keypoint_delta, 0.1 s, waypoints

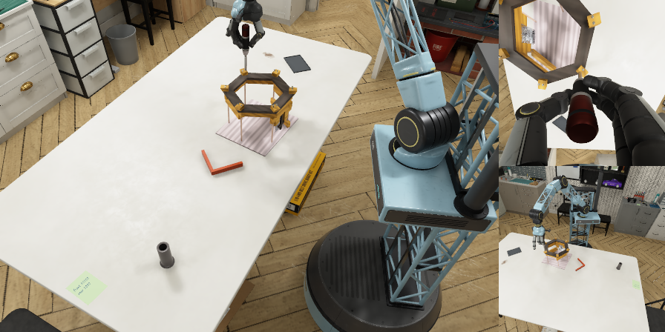R -11 817 1448, -4 100 0, -91 -4 41, 15, tips 0 -23 174, 30 10 175, 0 15 177, -30 95 176. Base. Camera 1154, 0 73 68, 100 0 0

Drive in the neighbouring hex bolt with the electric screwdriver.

R500502500486500506512501494t500519492i500489495m500480492r500500500 B500500499
